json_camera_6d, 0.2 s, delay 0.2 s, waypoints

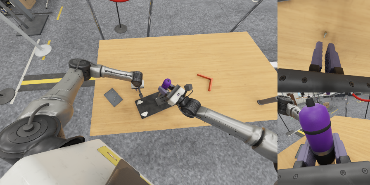R 133 -35 506, -72 -64 26, 69 -67 26, 36. L -9 -36 773, 1 33 94, -100 9 -2, 10. Base. Head 34 68. Camera 1509, 0 -37 -93
{"right": {"position": [0.133, -0.035, 0.506], "rotation": [-0.006, -0.364, -0.932, 0.691, -0.675, 0.259], "gripper": 0.036}, "left": {"position": [-0.009, -0.036, 0.773], "rotation": [0.090, 0.941, -0.327, -0.996, 0.087, -0.022], "gripper": 0.010}, "base": [0.000, 0.000, 0.000], "head": [0.592, 1.195]}

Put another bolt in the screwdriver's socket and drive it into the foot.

{"right": {"position": [0.134, -0.035, 0.505], "rotation": [-0.006, -0.364, -0.931, 0.693, -0.673, 0.259], "gripper": 0.000}, "left": {"position": [-0.008, -0.030, 0.792], "rotation": [0.083, 0.944, -0.321, -0.997, 0.079, -0.023], "gripper": 0.010}, "base": [0.000, 0.000, 0.000], "head": [0.589, 1.195]}
